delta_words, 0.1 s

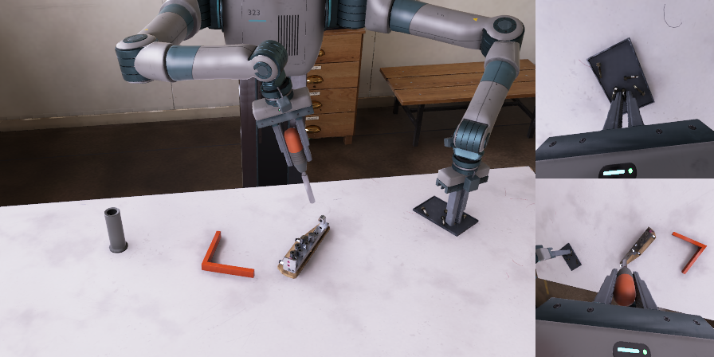R 68 771 1198, 27 96 4, -96 27 -4, 35. L 493 1017 1269, 0 100 0, 92 0 40, 10. Base. Camera 1032, 0 57 82, 100 1 0

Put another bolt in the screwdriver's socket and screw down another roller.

R up 1 close 10 L down 2 B500500500
